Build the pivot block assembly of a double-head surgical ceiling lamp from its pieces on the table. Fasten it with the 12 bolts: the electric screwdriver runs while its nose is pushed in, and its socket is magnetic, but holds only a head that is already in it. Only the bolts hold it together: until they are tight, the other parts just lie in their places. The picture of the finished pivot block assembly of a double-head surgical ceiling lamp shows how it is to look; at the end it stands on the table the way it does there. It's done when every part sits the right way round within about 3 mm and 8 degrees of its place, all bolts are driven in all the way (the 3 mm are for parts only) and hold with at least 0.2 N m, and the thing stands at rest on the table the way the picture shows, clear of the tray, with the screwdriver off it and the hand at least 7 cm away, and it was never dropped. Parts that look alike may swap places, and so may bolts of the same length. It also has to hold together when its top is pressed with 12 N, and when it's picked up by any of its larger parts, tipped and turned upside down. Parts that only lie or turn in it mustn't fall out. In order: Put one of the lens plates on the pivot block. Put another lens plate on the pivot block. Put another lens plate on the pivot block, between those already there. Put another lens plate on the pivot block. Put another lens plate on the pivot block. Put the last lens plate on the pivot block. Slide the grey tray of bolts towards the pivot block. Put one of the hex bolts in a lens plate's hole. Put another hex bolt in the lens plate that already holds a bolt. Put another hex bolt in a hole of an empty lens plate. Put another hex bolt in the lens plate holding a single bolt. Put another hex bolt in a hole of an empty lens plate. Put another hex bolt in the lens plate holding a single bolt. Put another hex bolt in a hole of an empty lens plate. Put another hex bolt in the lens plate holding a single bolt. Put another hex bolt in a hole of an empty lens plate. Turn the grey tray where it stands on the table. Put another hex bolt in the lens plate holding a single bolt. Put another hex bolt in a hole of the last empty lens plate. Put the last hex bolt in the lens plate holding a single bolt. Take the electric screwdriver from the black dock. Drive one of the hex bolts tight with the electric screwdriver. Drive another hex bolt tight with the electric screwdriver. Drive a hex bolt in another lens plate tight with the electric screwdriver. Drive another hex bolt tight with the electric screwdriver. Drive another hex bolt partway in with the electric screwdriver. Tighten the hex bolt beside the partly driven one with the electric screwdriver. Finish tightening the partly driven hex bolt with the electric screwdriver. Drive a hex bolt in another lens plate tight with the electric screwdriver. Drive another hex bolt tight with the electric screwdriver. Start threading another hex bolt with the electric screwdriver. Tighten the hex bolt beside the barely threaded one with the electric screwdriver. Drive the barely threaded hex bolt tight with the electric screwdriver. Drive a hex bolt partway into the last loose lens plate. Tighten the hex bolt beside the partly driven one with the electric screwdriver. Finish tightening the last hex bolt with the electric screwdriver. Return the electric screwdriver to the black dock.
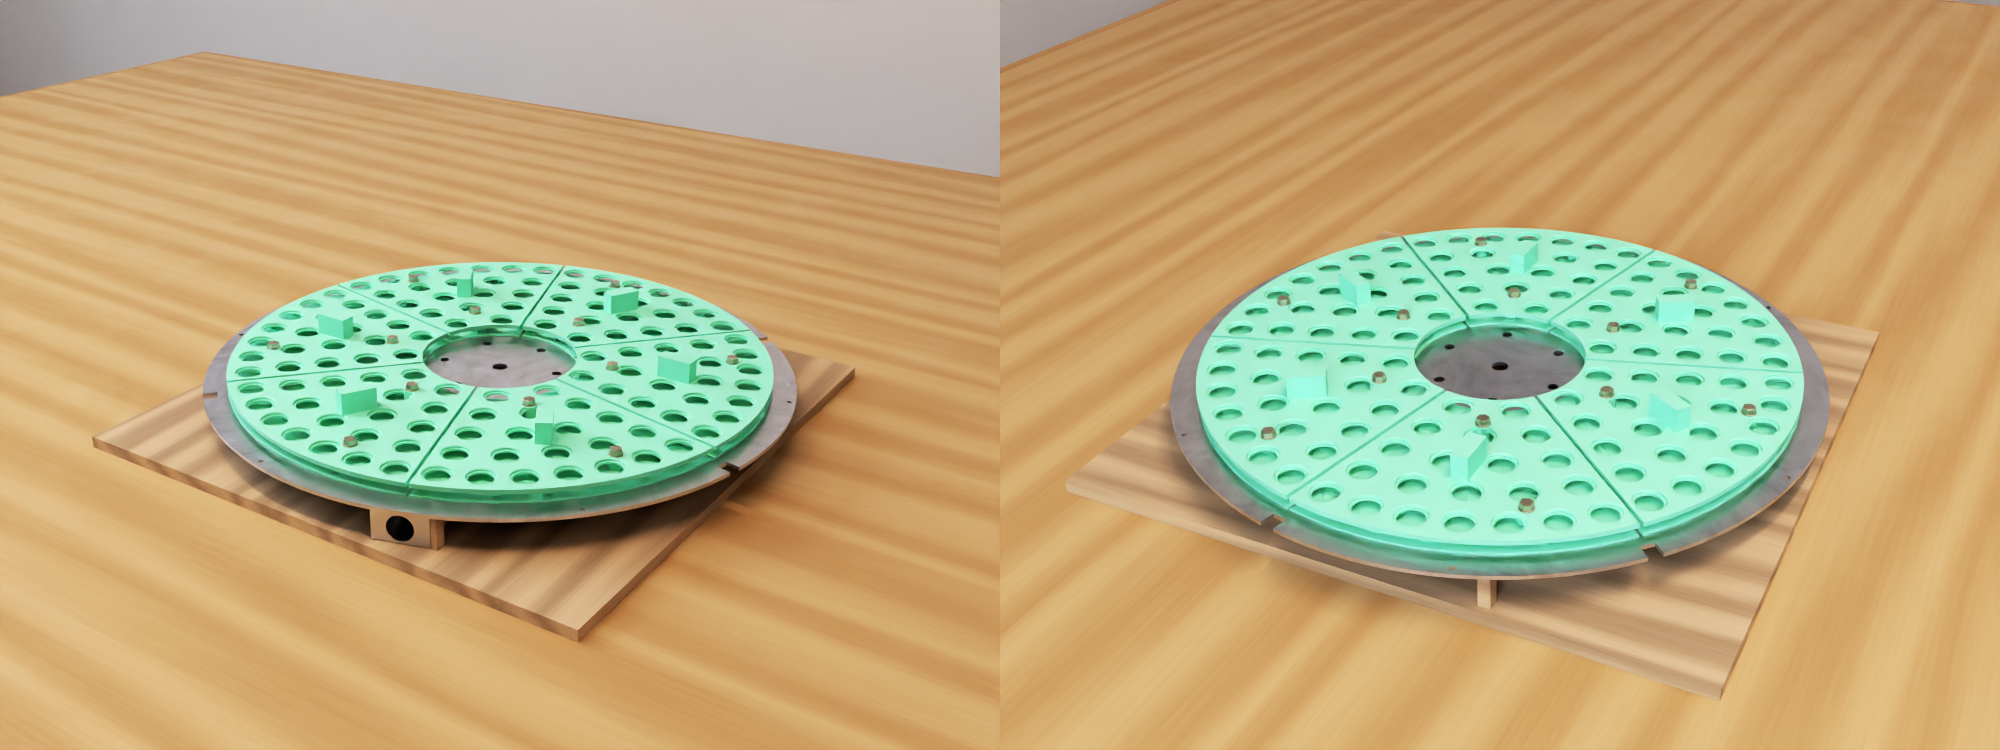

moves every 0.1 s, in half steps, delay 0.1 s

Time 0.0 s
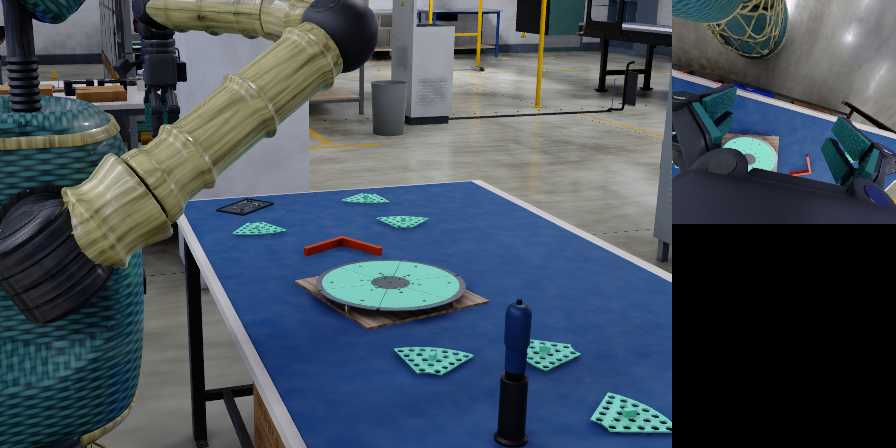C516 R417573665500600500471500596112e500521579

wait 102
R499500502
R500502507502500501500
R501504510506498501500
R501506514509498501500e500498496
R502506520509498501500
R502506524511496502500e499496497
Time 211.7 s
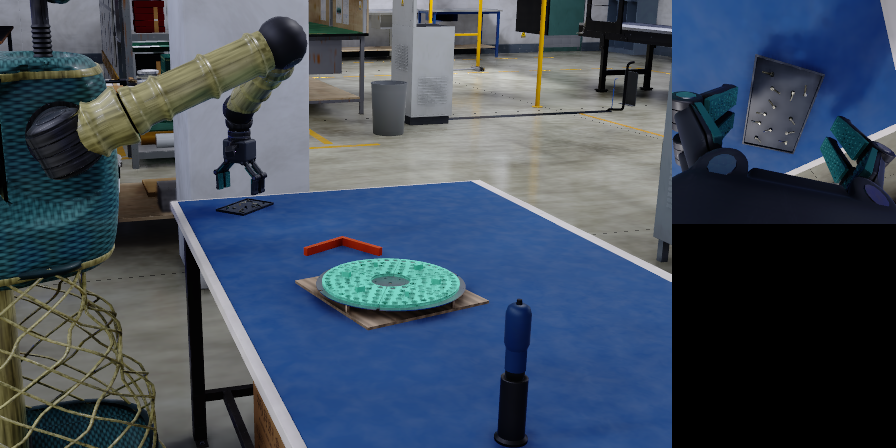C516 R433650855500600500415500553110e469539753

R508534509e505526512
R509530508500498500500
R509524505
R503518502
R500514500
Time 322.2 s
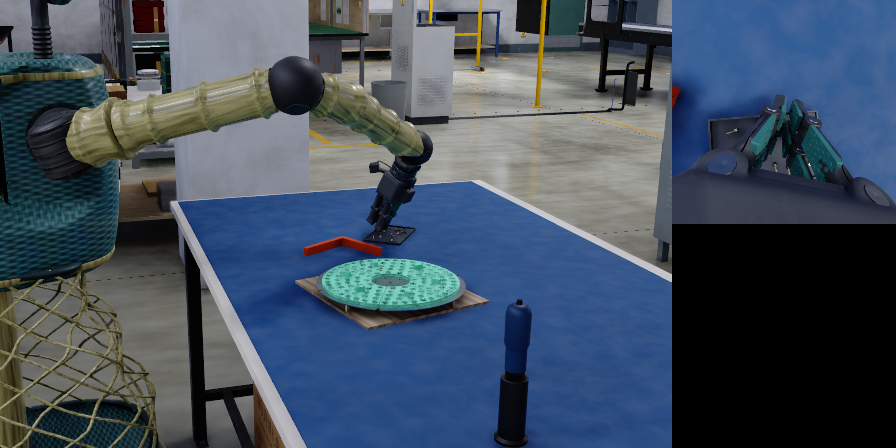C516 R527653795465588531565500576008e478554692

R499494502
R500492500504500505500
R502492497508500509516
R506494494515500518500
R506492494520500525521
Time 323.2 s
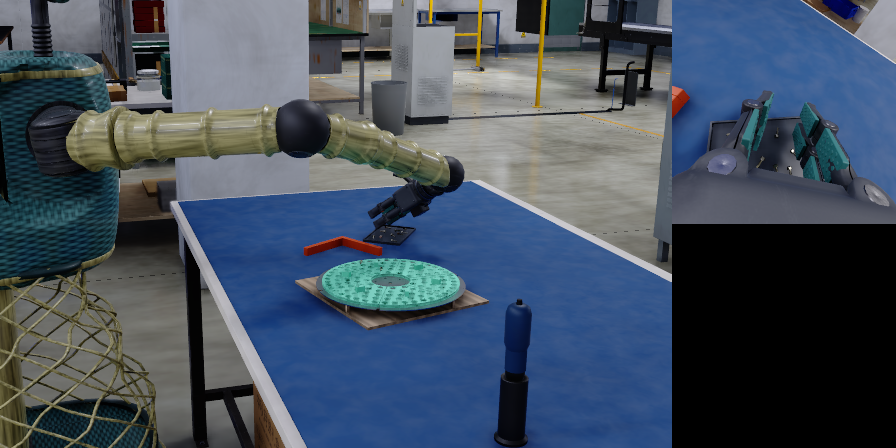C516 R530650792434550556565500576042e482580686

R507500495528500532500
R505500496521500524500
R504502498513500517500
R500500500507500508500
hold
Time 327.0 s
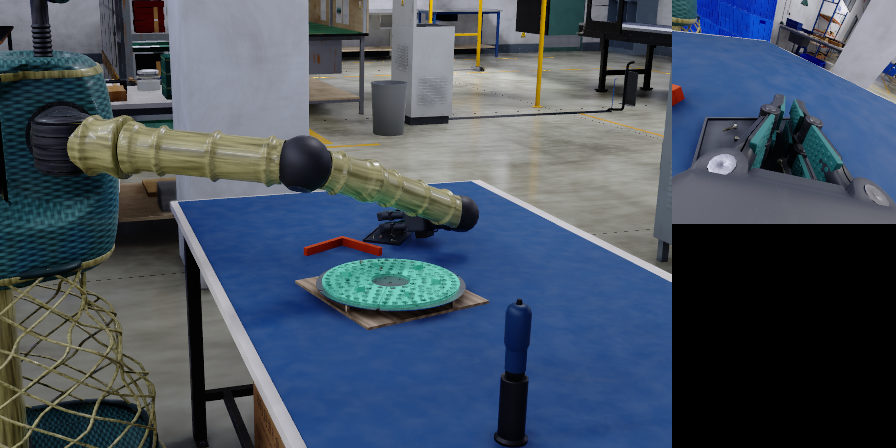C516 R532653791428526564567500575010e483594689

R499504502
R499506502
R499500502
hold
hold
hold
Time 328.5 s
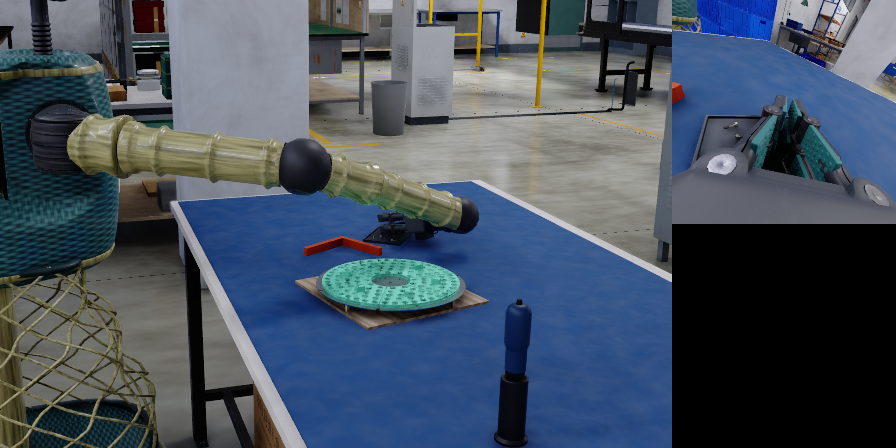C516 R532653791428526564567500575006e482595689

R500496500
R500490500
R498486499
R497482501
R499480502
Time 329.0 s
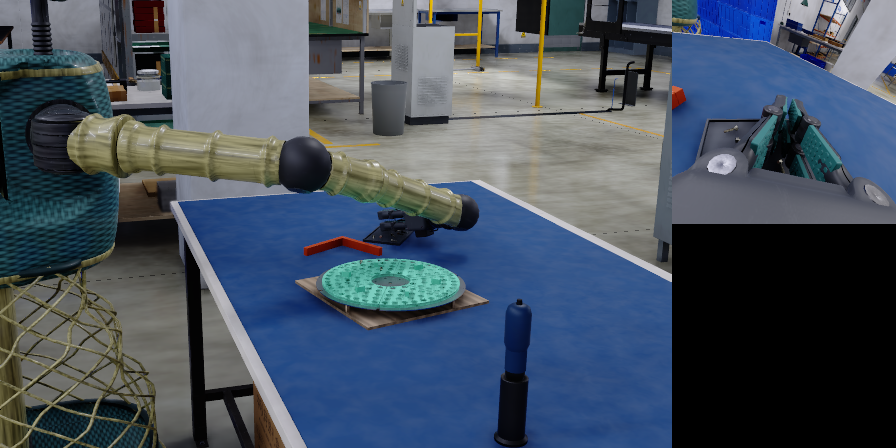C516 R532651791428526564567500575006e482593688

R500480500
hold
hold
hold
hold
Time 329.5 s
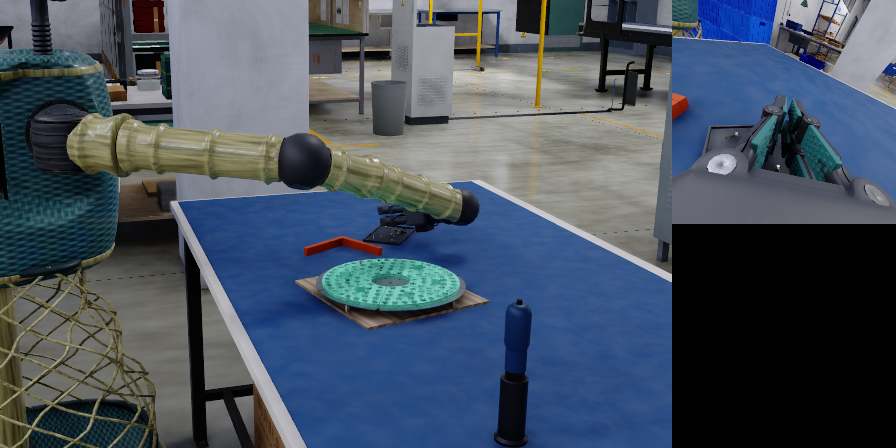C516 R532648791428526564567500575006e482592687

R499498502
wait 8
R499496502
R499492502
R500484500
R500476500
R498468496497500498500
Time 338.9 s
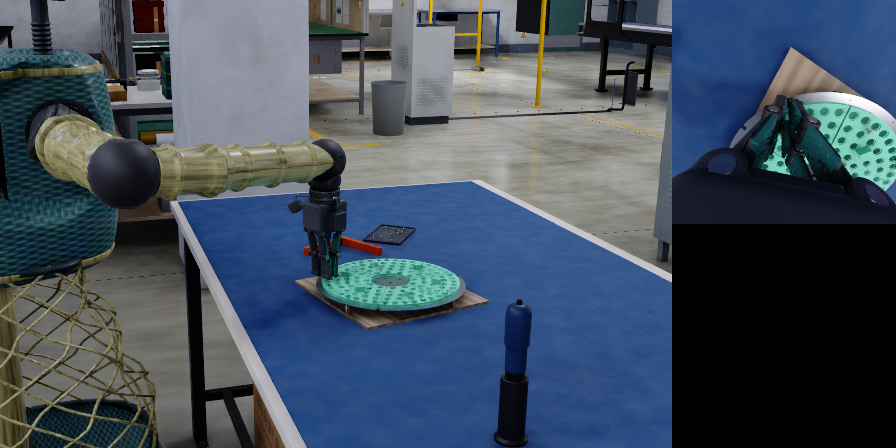C516 R494649686500600501573499569018e414578597

hold
R499498502
R499496502
R499490502
R499484502
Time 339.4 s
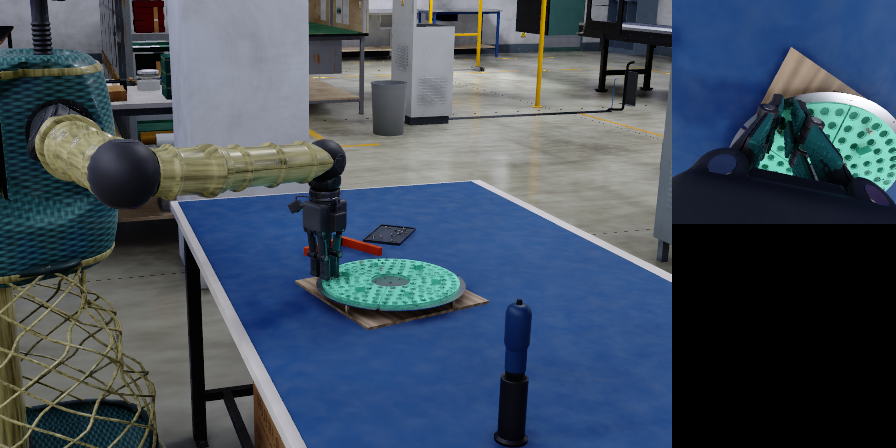C516 R494649687500600501573499569013e414578597

R499480502500500500513
R498478499
R500476500500500500514
R499480502
R499484502
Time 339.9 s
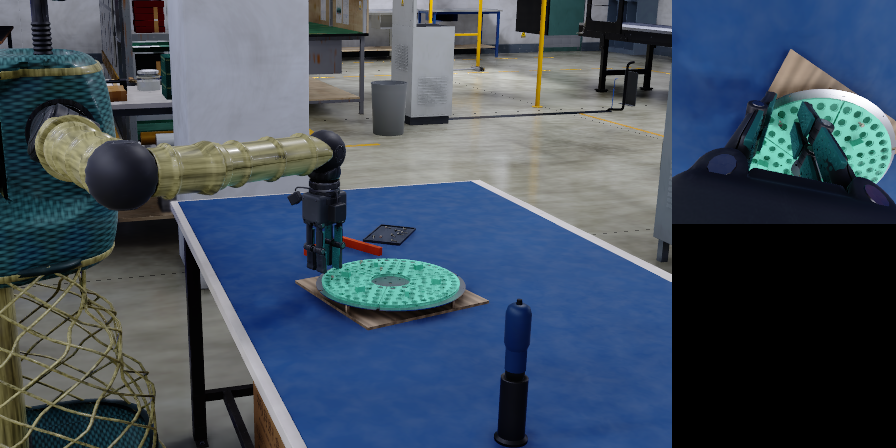C516 R494643686500600501573499569033e413578597

R499490502
R500492500
hold
hold
hold
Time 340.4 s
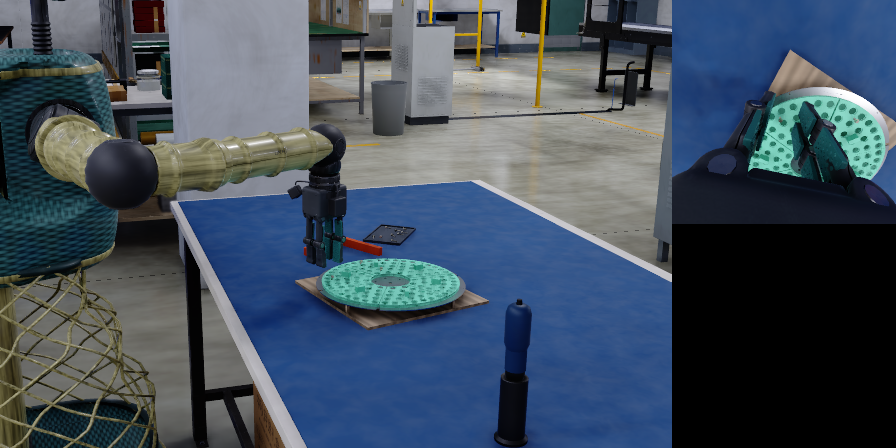C516 R494641686500600501573499569034e413578597

hold
hold
hold
hold
hold
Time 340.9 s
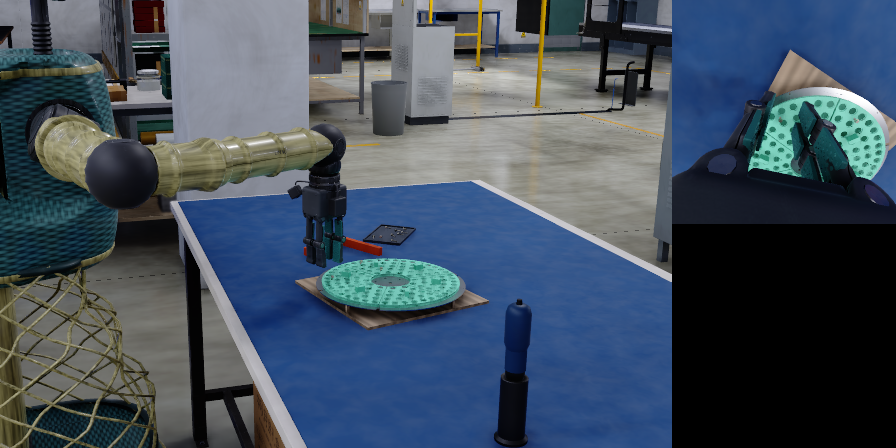C516 R494641686500600501573499569034e413578597

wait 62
R499498502
R499496502
R501494503498498499500
R501494505498494499500
R501494510500486500500
R500494516500476500500
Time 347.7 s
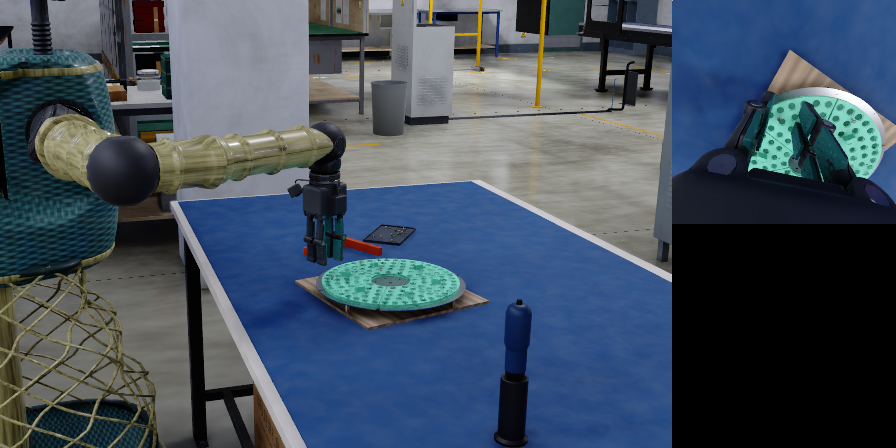C516 R494640687501600500569499573034e414576598

R501494522500466500500
R503496527499458502500
R507498532500450500504
R510498536500442500500e527466520
R509498537500438500500
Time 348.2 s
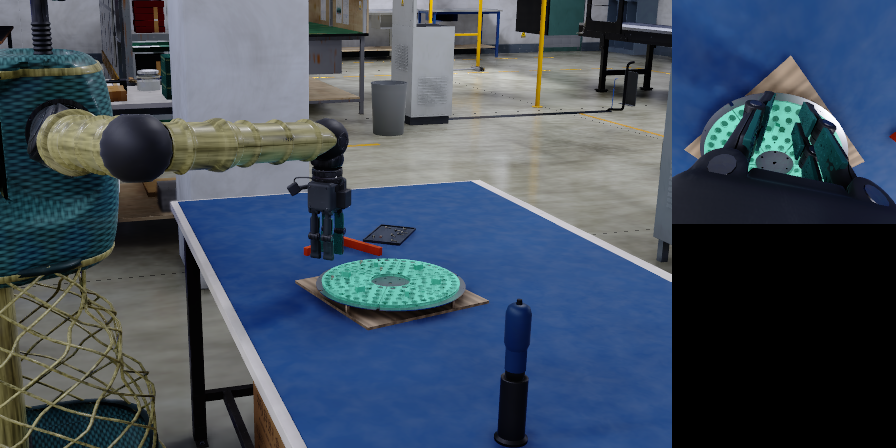C516 R495639695500600500533500594037e420567602

R510500538500436500500
R515498539500436500500
R515498539502436501500
R517498538503436499500
R517500538500436500503e533476531
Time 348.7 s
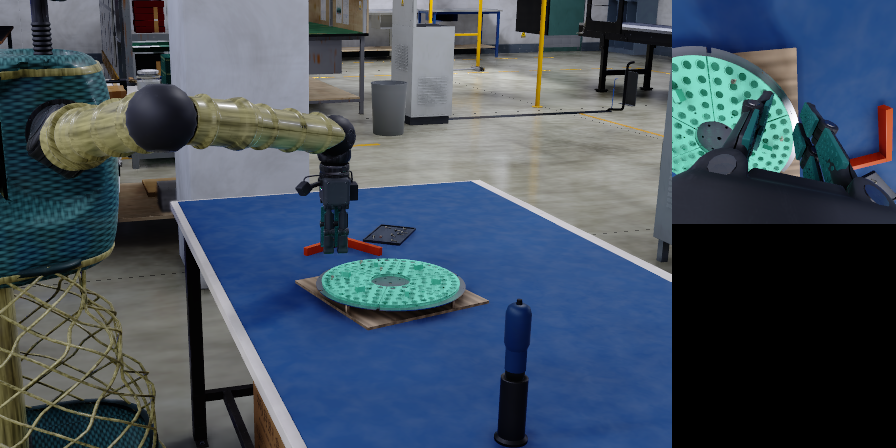C516 R499639705500600500473499596038e429556611

R519498539499436502500
R521498540498438503496
R523496541497438505500
R524496542493438508500e549468559
R526498543489438507500
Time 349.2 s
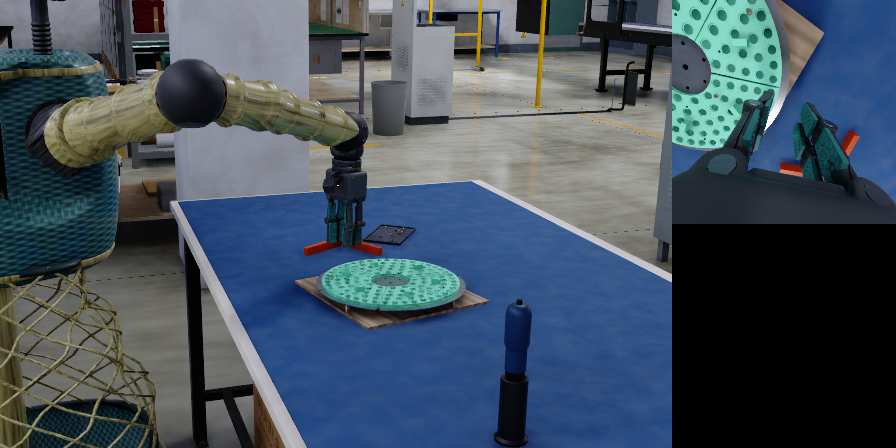C516 R505639716496600496424500565036e441547624

R527498546486438508500
R526494547483438509500e556466583
R524494551481440505500
R524496551480440502505
R524494551478440501500e542472584
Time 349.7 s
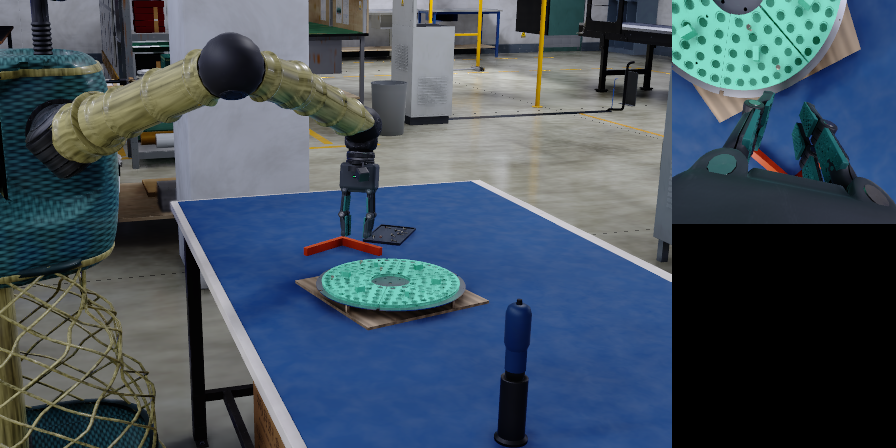C516 R513638728497597477401500513038e455538647

R523494552478440499500
R522494554479440497497
R522496554480440495500e524478570
R519494555480438491500
R518496557481438489500e512480555
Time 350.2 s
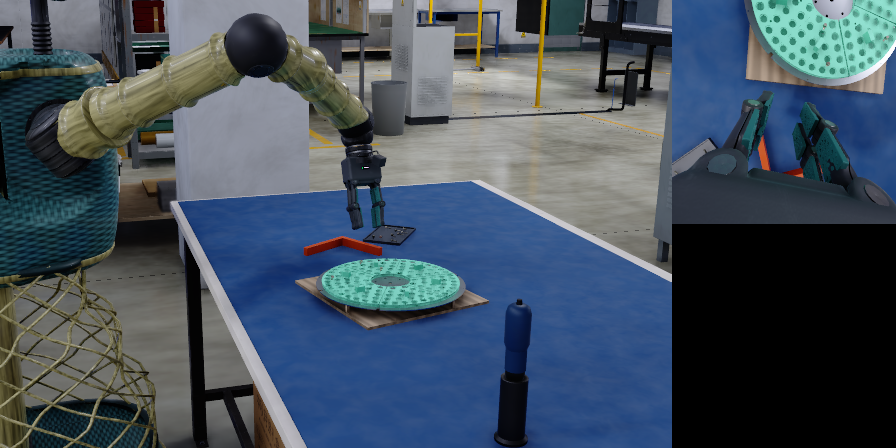C516 R519637743518591462410500457038e463531667

R516496556482440487500
R514498556486440485500e507482541
R514496556487440483504
R512498560488444481500e503486534
R511498564488450477500
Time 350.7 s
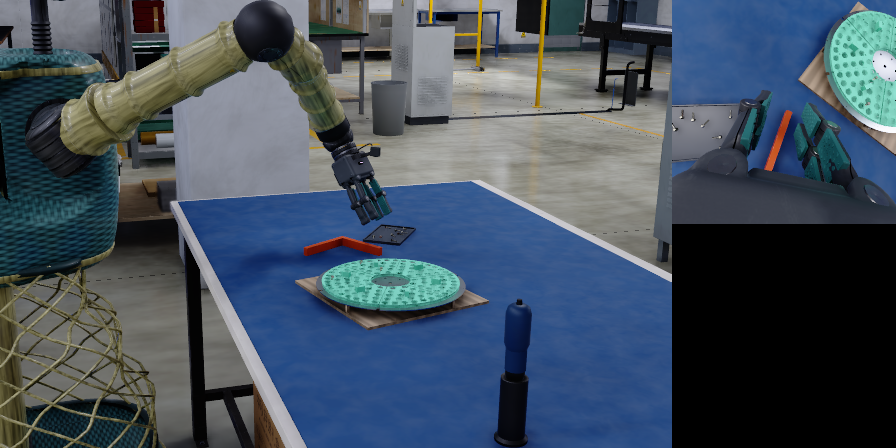C516 R523637758550580468446500416042e465526679

R513498570488458472500e510492554
R513496577488466468500
R514498584489476466500e518500593
R514500591489484463500
R516504592491492460500e520516629
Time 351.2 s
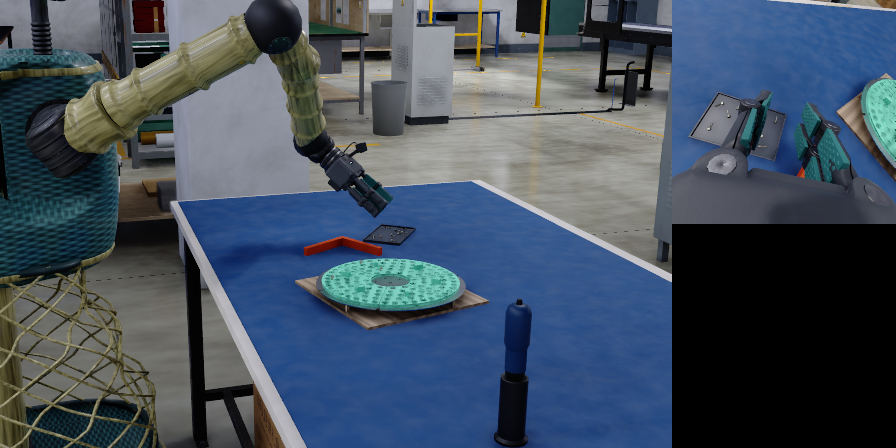C516 R527636780578558477472499404042e469525702

R515508590491496460500
R512516579492498465500e514538624
R510524566494500471500
R507530548497500477500
R506532534497500485500e509542561
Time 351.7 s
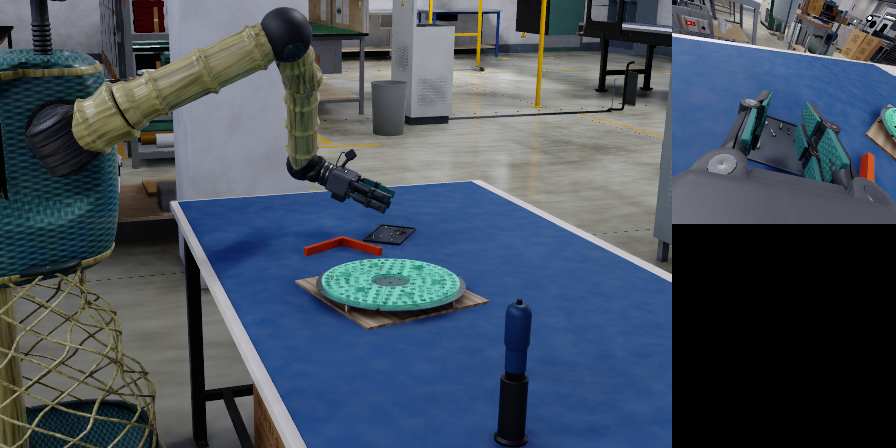C516 R530642799592532475474500403042e472534733

R502532520499500490500
R502532508
R501526503
R500518500498500499500
R500510500e504512500
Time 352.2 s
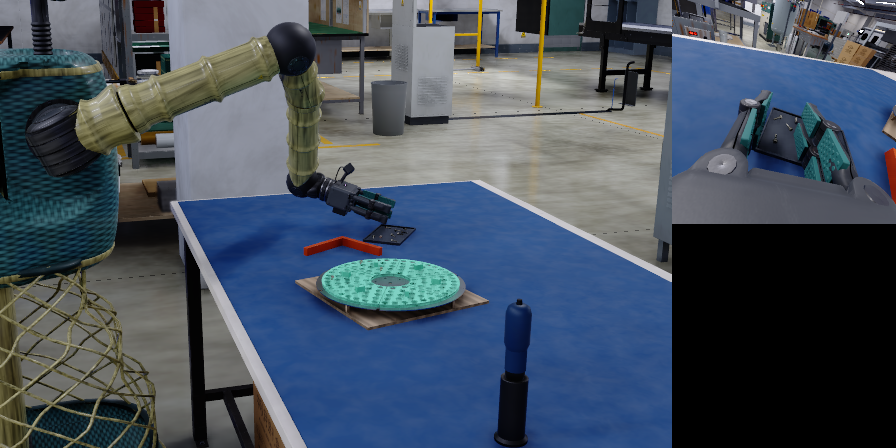C516 R531649802593527475474500403042e474541740

R500506500
R498504499
hold
hold
hold
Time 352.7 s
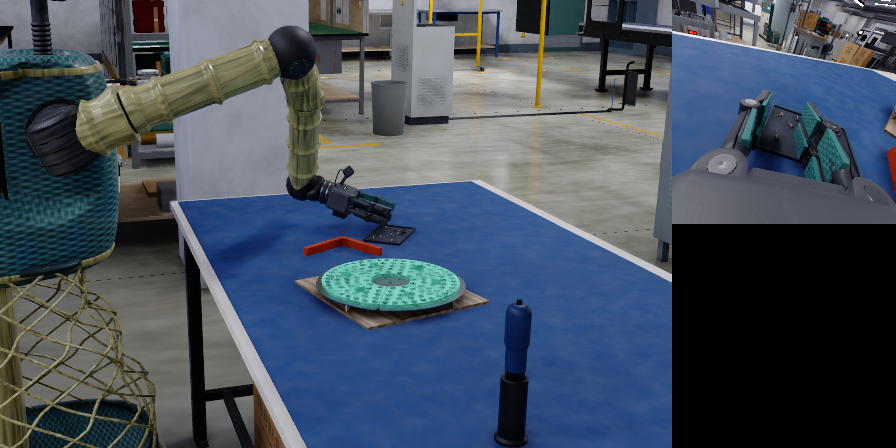C516 R531650802593527475474500403042e474542739

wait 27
R500500500500500500468
hold
R500502500
R499504502
R499504502
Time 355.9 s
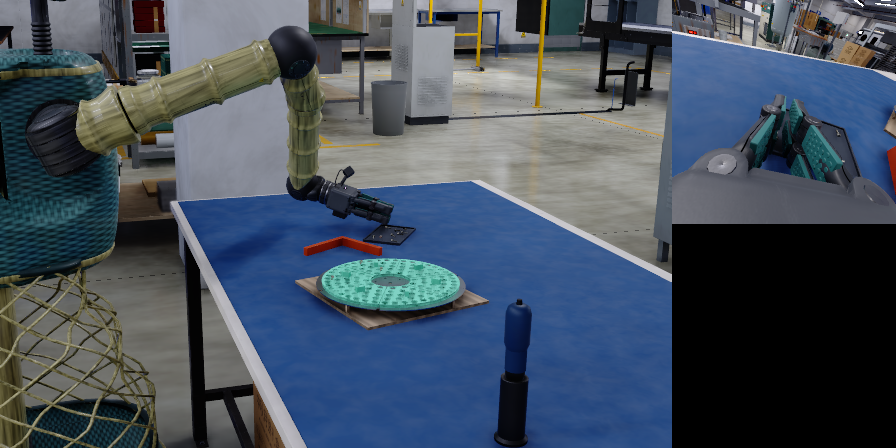C516 R531650802593527475474500403009e474542740

R499504502
R499504502
R499506502
R500508500
R500508500
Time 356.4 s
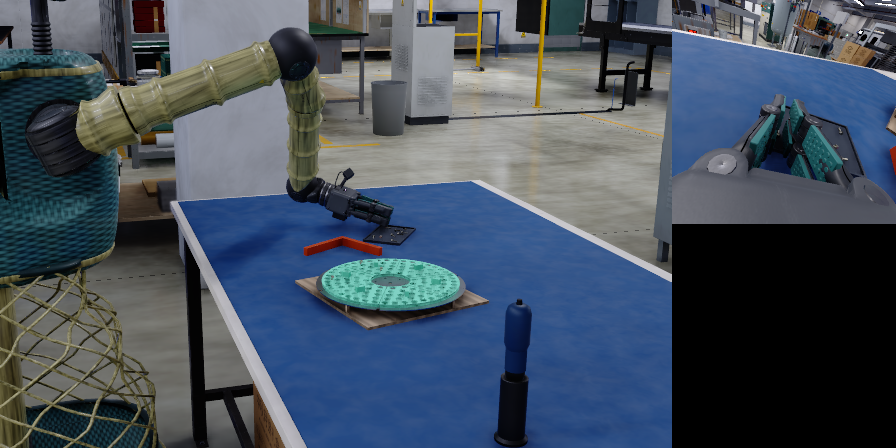C516 R531652802593527475474500403010e475544741

R500508500
hold
R500504500
R500504500
R500500500
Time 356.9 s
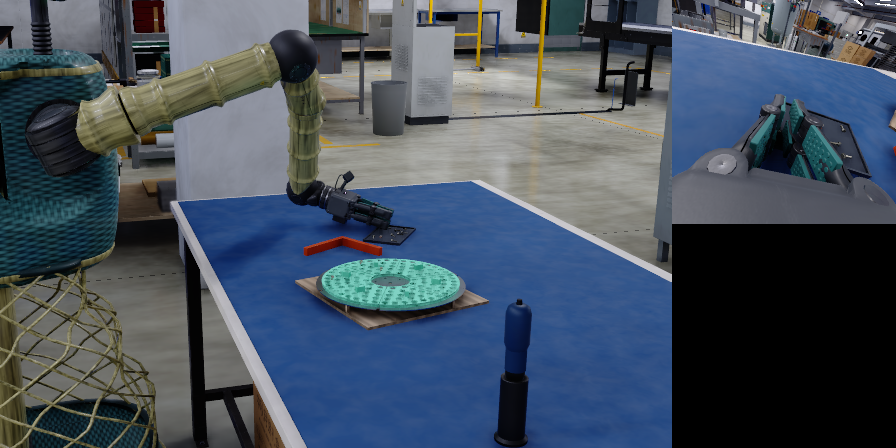C516 R531653802593527475474500403010e475544741

hold
hold
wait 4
R500500500500500500491
hold
hold
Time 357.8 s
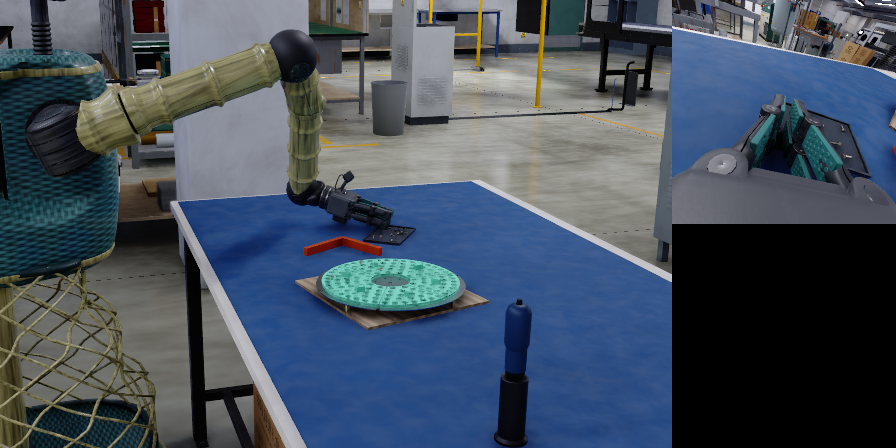C516 R531653802593527475474500403006e475544741

hold
hold
R499498502
R499494502
R500490500
R500486500
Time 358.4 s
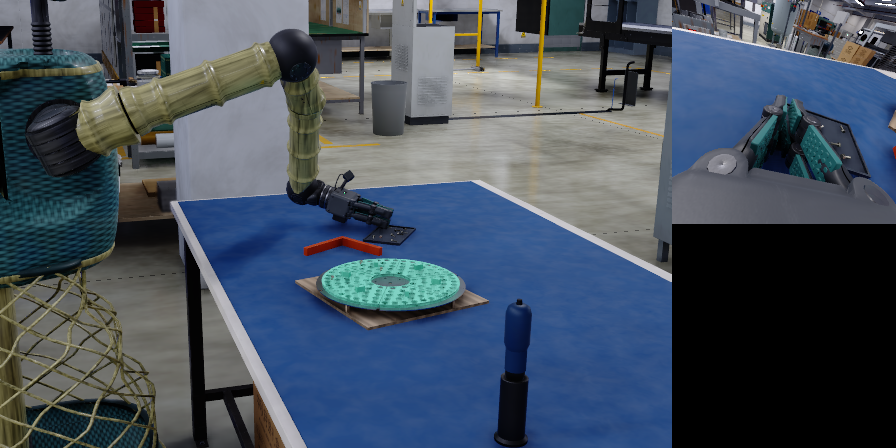C516 R531652802593527475474500403006e474543741

R500482500
R499478502
R497482501
hold
hold
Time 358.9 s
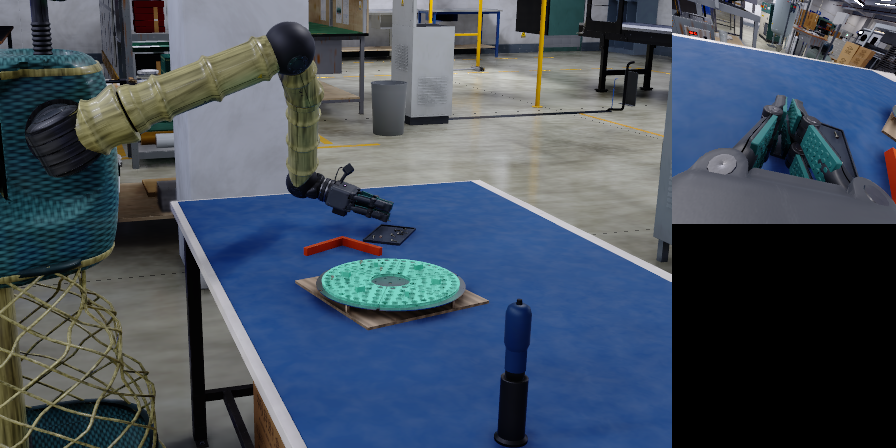C516 R531648802593527475474500403006e473540740

hold
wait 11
R500496500
R500492500
R500486500e500494488
R500478500
